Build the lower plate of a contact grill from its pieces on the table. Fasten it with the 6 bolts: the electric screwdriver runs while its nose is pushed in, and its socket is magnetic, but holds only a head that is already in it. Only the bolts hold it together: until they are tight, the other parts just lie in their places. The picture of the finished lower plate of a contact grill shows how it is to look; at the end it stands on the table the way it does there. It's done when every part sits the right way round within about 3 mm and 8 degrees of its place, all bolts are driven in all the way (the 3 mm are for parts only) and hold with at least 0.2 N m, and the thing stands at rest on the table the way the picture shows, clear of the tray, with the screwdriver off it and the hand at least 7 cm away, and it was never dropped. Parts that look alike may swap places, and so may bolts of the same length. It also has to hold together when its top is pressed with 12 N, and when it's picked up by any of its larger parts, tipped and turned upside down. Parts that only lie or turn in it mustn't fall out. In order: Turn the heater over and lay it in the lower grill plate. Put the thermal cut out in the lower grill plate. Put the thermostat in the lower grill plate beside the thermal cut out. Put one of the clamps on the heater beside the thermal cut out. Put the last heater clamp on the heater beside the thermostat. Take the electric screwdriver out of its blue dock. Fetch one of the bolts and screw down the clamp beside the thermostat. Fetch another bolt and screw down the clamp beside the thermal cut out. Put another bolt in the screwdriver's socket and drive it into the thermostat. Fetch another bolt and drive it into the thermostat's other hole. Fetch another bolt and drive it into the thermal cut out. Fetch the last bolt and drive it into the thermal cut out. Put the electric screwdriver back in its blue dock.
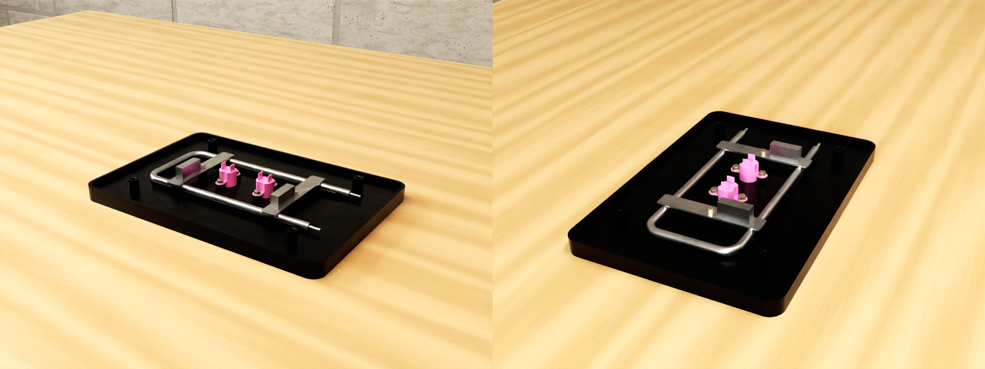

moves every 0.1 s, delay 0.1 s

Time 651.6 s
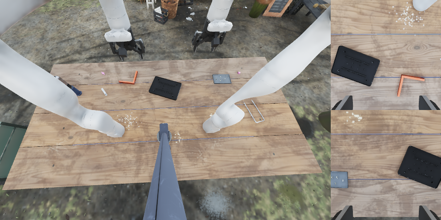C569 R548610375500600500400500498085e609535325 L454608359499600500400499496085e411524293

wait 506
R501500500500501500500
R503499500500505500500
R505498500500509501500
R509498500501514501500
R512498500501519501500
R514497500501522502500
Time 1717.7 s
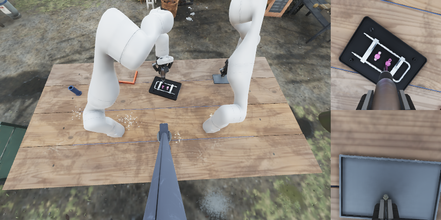C569 R620693401500600500400500493002e572561371 L492655379500600499404500473034e473547308

R477478499502482505500 L507457519
R475486501503478506500 L510457530
R478492500503476507500 L512461535
R479492500504476507500 L514463535
R479493499505476507500 L514472532
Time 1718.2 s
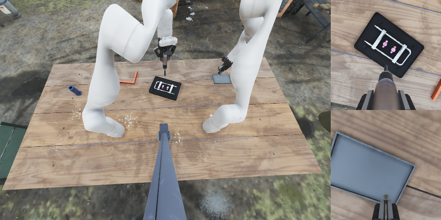C569 R609685401490599503410492457002e574551362 L496635392499600499404499472034e472549316

R479494499506476506500 L513480529
R479496499506476506500 L509492520
R480496500507476506500 L505503509
R480498500507477506500 L502508502
R480498500508477506500
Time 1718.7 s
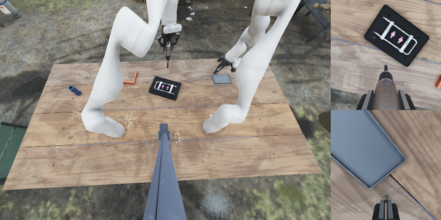C569 R598682400477597507439491422002e582547356 L501630402499600499404499473034e474557329

R480497499509477506500
R480497499510477506500
R480497500510477505500
R480498500510477505500
R480497500511478505500
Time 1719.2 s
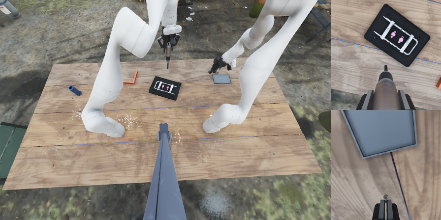C569 R587681400465593510477502403002e589545353 L501631402500600499404499473034e474556328

R479498499512478505500
R479498500513478505500e522500493
R480498500513479504500e528501492
R480498500513479504500e530503492
R479498500514479504500
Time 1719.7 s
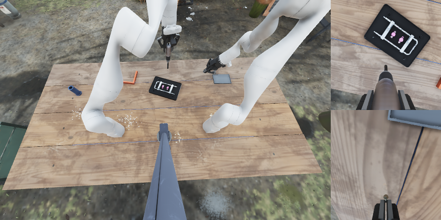C569 R577680400453587513517524404002e600545350 L501631402500600499404499473034e474556328

R479498499515480505500e528506495
R479499499515480505500e533509494
R481498499516481504500e536511493
R480498499516481504500
R481497498517481504500
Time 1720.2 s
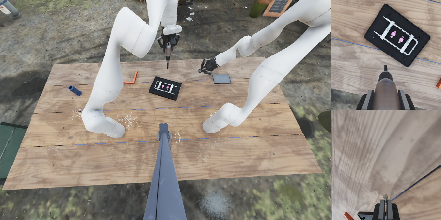C569 R567679400443580516544547424002e615548347 L501631402500600499404499473034e474556328

R480497498517481503500
R480498498518482503500
R479499498518483503500
R480500500519483503500
R480499500519483503500
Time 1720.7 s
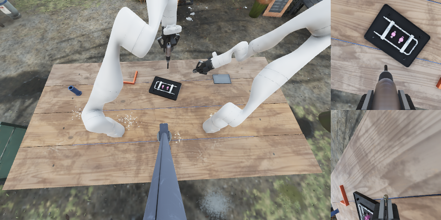C569 R555678399432571519563570465002e628555346 L501631402500600499404499473034e474556328

R480499499519484503500
R480498499520485503500
R479499499520485503500
R480498499521485503500
R481498500521486502500
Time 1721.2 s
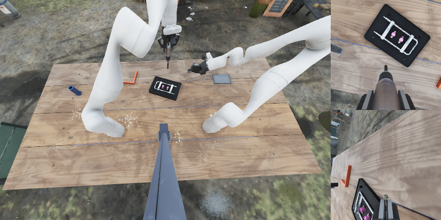C569 R546678399424561521564577507002e643570347 L501631402500600499404499473034e474556328

R481499500521487502500
R479499499522487502500
R479499499522487502500
R480498500522488502500
R480499500523489502500
